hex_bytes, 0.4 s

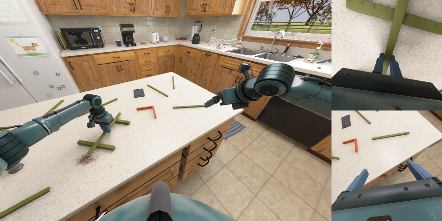R 231 270 386, -13 76 63, 98 0 21, 110. L -348 503 437, 0 100 0, -99 0 17, 17. Base. Head -2 39. Camera 532, 0 63 78, 100 0 0

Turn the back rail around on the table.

8008008008008008000008048037B080580683CEC2800800800800800
